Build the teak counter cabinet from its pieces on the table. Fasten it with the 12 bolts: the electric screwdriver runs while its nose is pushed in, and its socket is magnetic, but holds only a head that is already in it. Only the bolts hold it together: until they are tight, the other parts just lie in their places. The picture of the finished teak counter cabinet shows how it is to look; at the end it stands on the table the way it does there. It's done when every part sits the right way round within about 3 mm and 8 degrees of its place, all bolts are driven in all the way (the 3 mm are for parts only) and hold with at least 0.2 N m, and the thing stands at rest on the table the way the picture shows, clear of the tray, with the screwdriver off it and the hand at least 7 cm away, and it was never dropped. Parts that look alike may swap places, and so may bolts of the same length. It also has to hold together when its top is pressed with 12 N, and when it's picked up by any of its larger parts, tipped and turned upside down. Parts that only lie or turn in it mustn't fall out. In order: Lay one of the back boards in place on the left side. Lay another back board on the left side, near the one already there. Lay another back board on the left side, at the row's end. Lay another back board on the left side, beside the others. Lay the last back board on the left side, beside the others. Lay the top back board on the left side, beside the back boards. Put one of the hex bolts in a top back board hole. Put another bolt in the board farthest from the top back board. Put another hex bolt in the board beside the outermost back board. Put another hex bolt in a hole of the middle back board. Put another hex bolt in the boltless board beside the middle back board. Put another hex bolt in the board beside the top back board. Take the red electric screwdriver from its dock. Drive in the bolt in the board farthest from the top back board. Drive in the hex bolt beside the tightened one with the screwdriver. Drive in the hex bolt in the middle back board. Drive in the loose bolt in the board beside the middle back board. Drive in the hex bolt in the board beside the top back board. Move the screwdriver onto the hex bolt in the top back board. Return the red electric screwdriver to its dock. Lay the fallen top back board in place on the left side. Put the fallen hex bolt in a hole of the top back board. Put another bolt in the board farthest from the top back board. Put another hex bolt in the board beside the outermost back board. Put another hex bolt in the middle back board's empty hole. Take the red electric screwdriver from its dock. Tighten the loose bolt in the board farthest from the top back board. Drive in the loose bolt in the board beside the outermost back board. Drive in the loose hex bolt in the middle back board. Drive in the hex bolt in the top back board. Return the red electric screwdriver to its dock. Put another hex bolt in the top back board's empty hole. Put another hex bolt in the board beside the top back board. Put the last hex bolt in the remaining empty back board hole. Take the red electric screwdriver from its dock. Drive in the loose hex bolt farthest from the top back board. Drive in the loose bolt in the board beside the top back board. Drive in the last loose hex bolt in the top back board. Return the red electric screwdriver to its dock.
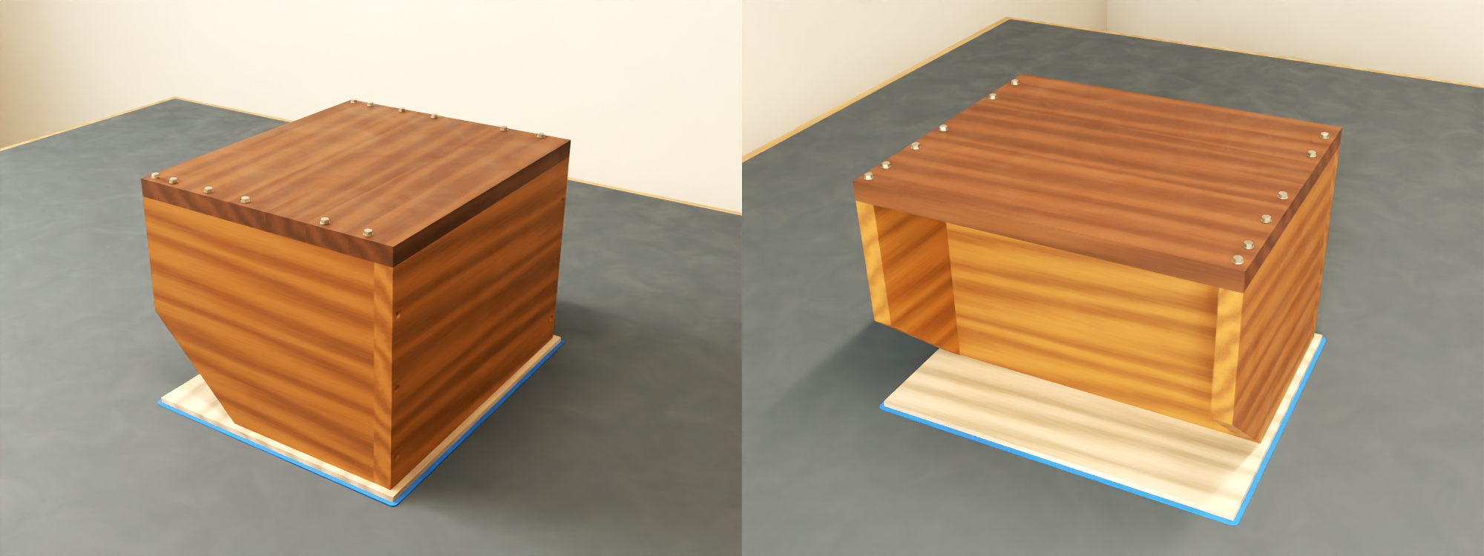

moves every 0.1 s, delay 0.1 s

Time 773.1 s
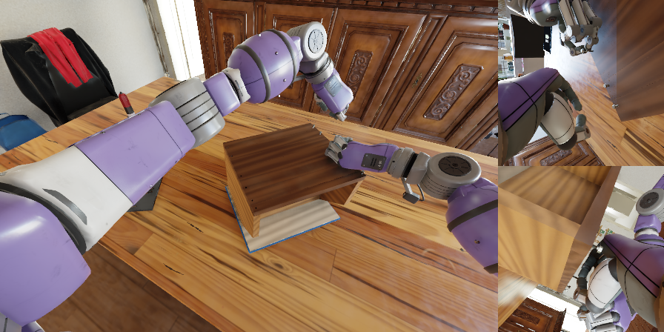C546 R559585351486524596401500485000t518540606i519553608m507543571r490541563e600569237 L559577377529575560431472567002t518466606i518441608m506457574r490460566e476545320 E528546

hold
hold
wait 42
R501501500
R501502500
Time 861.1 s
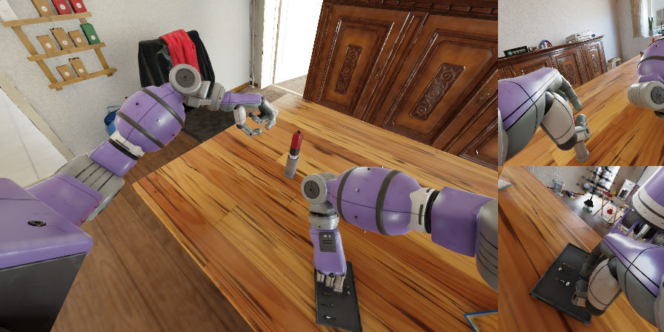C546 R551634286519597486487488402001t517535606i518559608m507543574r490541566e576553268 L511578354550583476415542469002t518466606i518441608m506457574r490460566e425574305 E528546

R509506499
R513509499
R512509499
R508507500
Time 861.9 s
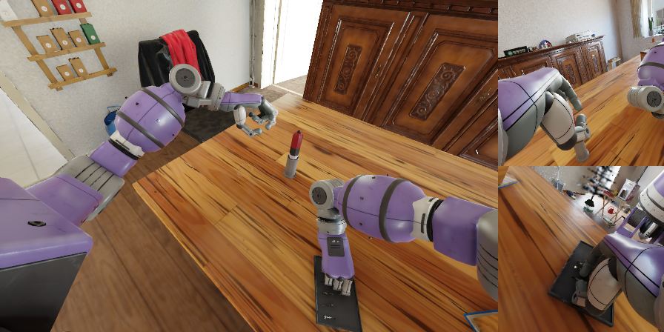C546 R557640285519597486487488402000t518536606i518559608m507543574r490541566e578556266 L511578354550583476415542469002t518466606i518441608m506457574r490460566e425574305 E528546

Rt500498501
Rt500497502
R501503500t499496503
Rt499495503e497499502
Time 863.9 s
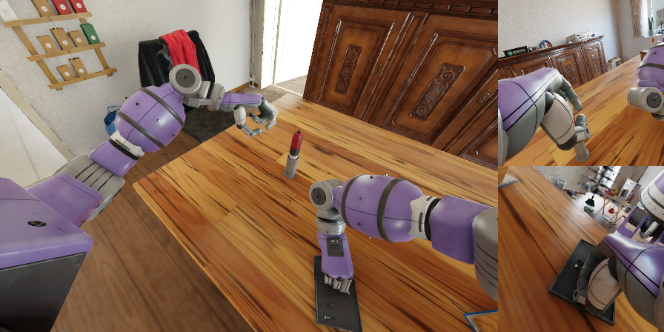C546 R557641286519597486487488402000t518539604i519552607m507543571r490541563e577556267 L511578354550583476415542469002t518466606i518441608m506457574r490460566e425574305 E528546

Rm500500497r500501498
Rm500501498
R500502499
R500500499i500499500
R500498499m500500501
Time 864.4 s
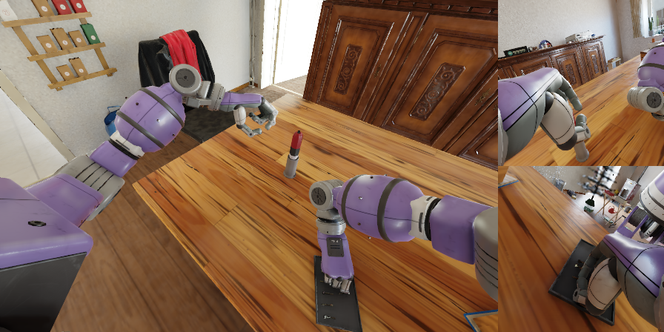C546 R557640286519597486487488402000t518539605i519552607m507544567r490542560e577556267 L511578354550583476415542469002t518466606i518441608m506457574r490460566e425574305 E528546

R500493500r500500501
R500487500i500499499
R500483500m500500501r500499501
R500481500r500499501
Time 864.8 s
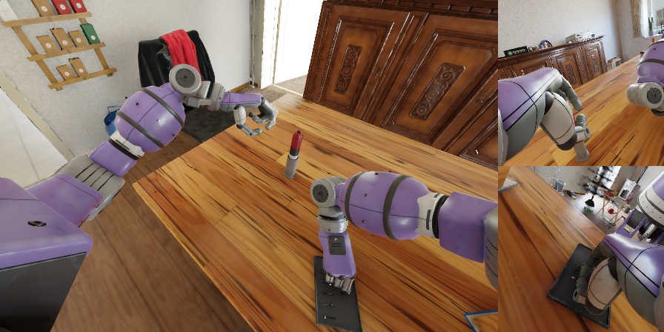C546 R557637285519597486487488402000t518539605i519552607m507544568r490542561e578554267 L511578354550583476415542469002t518466606i518441608m506457574r490460566e425574305 E528546

R500484500i500499500m500500502
R500488500
hold
R500498500r500500501
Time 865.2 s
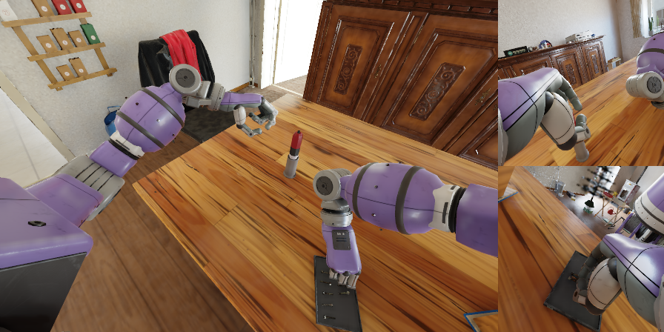C546 R557630285519597486487488402000t518538606i519552608m507544570r490541562e581550266 L511578354550583476415542469002t518466606i518441608m506457574r490460566e425574305 E528546

hold
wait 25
R498500501
R496500502501500501500
R493500503501500503500
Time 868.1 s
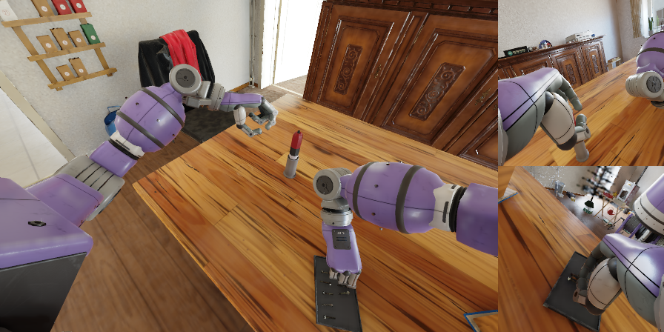C546 R557630286519597486487488402000t518538606i519552608m507544570r490541563e581550266 L511578354550583476415542469002t518466606i518441608m506457574r490460566e425574305 E528546

R491500504502500504500e498498502
R488500506503501506500
R485499508503501507500
R482499510503501508500
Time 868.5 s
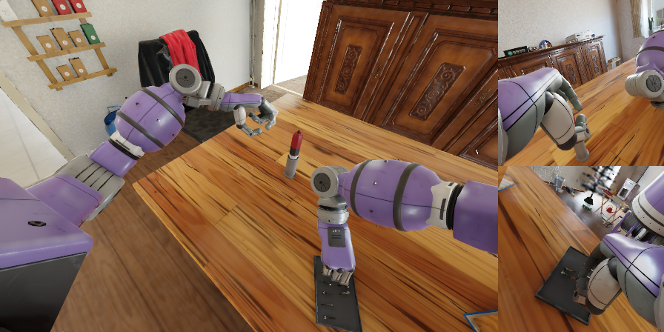C546 R553630288512599489487490401000t518538606i519552608m507544570r490541563e581549267 L511578354550583476415542469002t518466606i518441608m506457574r490460566e425574305 E528546

R478498512505502510500
R475497513506503511500
R473497514506502512500e496501502
R473496514506502512500
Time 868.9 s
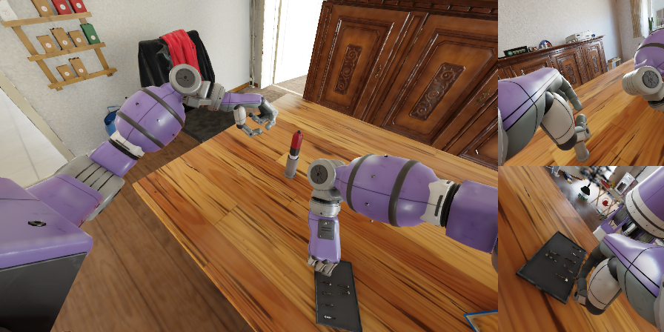C546 R543629293498600495485495401000t518538606i519552608m507544570r490541563e579551267 L511578354550583476415542469002t518466606i518441608m506457574r490460566e425574305 E528546

R474494514506503512500
R476494513506503512500
R478493512505502511500
R478492513505503511500e499500501
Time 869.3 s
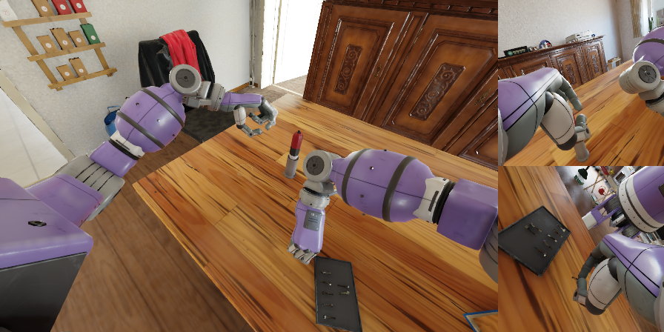C546 R531627299480598504482500402000t518538606i519552608m507544570r490541563e578552267 L511578354550583476415542469002t518466606i518441608m506457574r490460566e425574305 E528546

R478491513506503511500
R478489514506504511500
R479488513506504511500
R481487513506504511500
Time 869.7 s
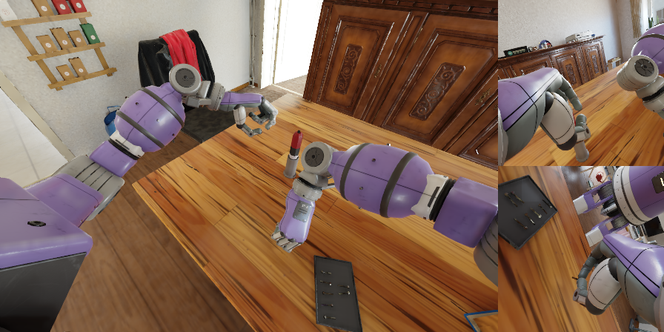C546 R520622305465593513477505403000t518538606i519552608m507544570r490541563e578552268 L511578354550583476415542469002t518466606i518441608m506457574r490460566e425574305 E528546

R482486513506504511500
R483485513505504511500e501501499
R484485513505504511500
R486485514506504510500
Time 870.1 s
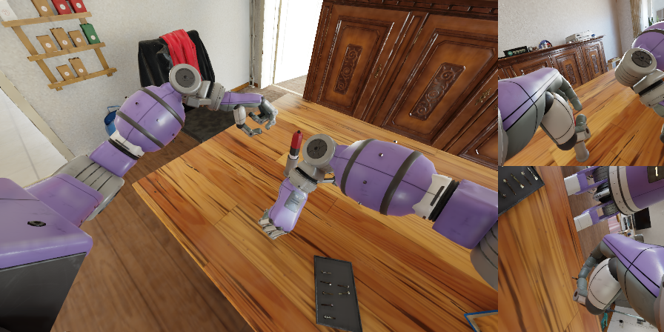C546 R511616312452585523470509405000t518538606i519552608m507544570r490541563e578554267 L511578354550583476415542469002t518466606i518441608m506457574r490460566e425574305 E528546

R488486512505505510500
R489484512505505510500
R490484512505505509500
R491482512505505510500e504500498
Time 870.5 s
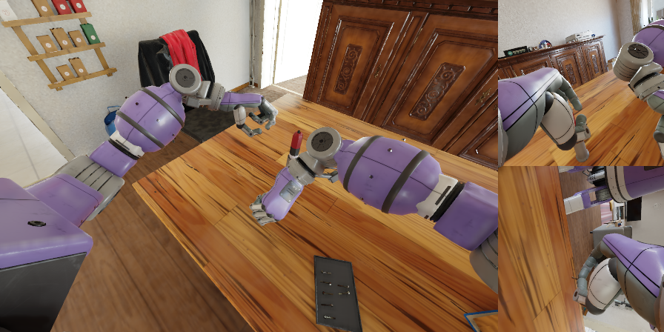C546 R505609318442574533462511408000t518538606i519552608m507544570r490541563e579555266 L511578354550583476415542469002t518466606i518441608m506457574r490460566e425574305 E528546

R493481512505505510500
R495481512505506509500
R496482512504506509500
R498481512504506509500
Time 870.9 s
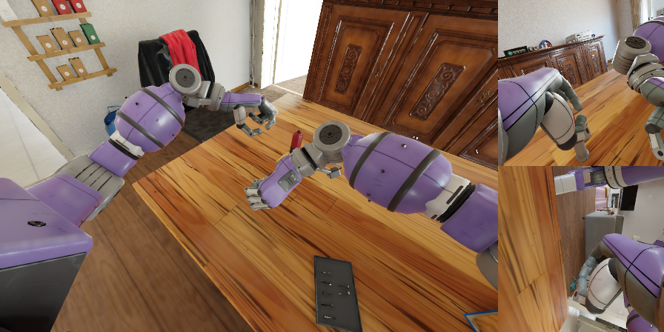C546 R502600323435563543453511413000t518538606i519552608m507544570r490541563e581556265 L511578354550583476415542469002t518466606i518441608m506457574r490460566e425574305 E528546

R499480512505506509500
R501481511504506509500
R503482511504506508500
R505482510504507508500e508501494
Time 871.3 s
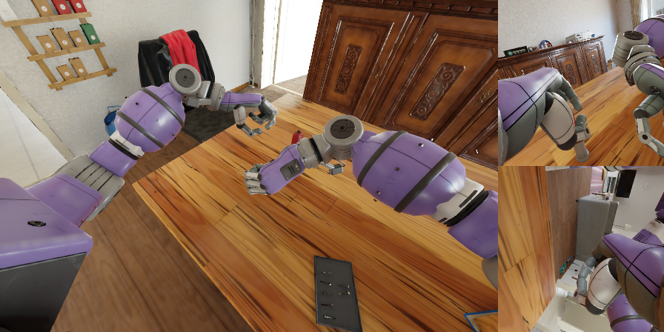C546 R501591329432551553444510418000t518539606i519552608m507544570r490541563e583557263 L511578354550583476415542469002t518466606i518441608m506457574r490460566e425574305 E528546

R506481510504507509500
R509480510504507508500 L501500501
R512480510504508508500 L503500503
R512481509504507508500 L504500505
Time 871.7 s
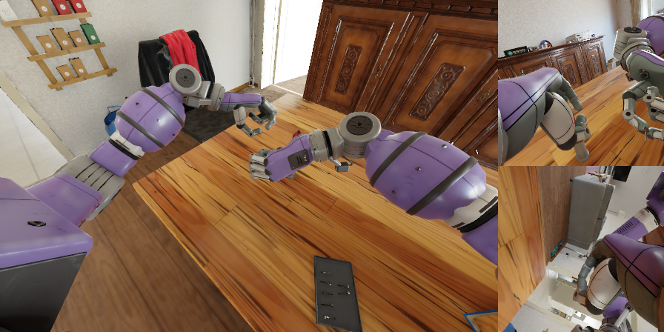C546 R504582334433539562434507425000t518539606i519552608m507544570r490541563e586559260 L511578354550583476415542469002t518466606i518441608m506457574r490460566e426574305 E528546

R513483509503507508500 L505500506
R512485507503507507500e504509492 L505500506
R511488506503506505500 L505500506
R509491505502504504500 L505500506
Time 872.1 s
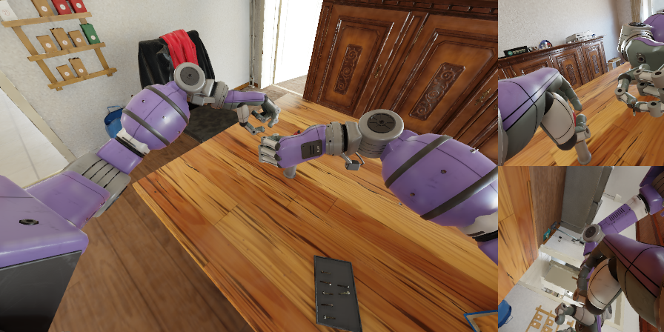C546 R510574338436529571426503433000t518539606i519552608m507544570r490541563e589561256 L513578357550583475415542469002t518466606i518441608m506457574r490460566e428573307 E528546

R508492504501504504500 L505500505
R506495503501503503500 L504500505
R504497501 L504499504
R501498501501501500500
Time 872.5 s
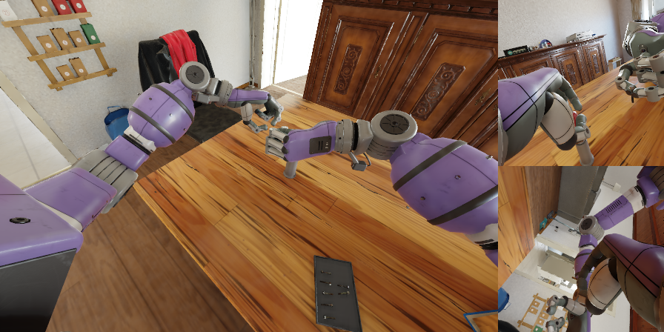C546 R513571340439524575422500437000t518539606i519552608m507544570r490541563e590563254 L515578359550583475415542469002t518466606i518441608m506457574r490460566e431573308 E528546

hold
R500500500500500500500
hold
R500500500
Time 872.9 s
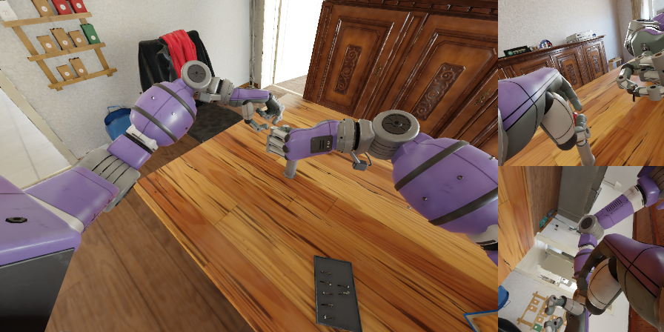C546 R514570340439523576422500438000t518539606i519552608m507544570r490541563e590563254 L516578360550583476415542469002t518466606i518441608m506457574r490460566e432573309 E528546

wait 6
Le494495502
Le488488503
Le486484504
Le487483504
